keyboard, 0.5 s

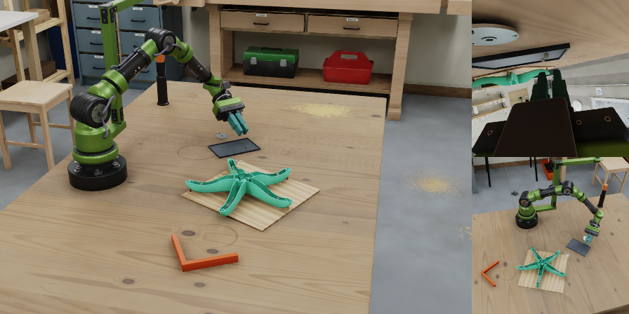R 15 761 1777, 47 50 -73, 84 0 54, 11. Camera 809, 0 44 90, 100 1 0

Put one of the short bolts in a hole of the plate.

> f16
